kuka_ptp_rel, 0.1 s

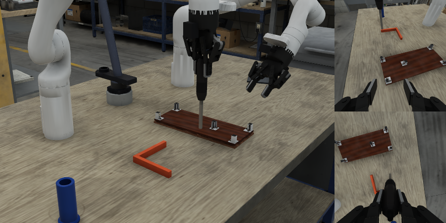R joints 5 24 -20 84 8 72 52, 499 -176 276, 1 2 -100, 98 -21 1, 28. L joints -30 66 -69 87 18 54 78, 529 101 147, -18 -67 -72, -97 25 0, 56. Camera 1074 -1027 571, -58 72 -38, 77 63 1

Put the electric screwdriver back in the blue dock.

R: PTP_REL {A1 -2.74, A2 -1.34, A3 0.28, A4 1.06, A5 -0.58, A6 0.20, A7 3.03}
R: GRIP(0.0)
L: PTP_REL {A1 -1.47, A2 -0.74, A3 -0.69, A4 -0.31, A5 -0.53, A6 1.75, A7 0.54}
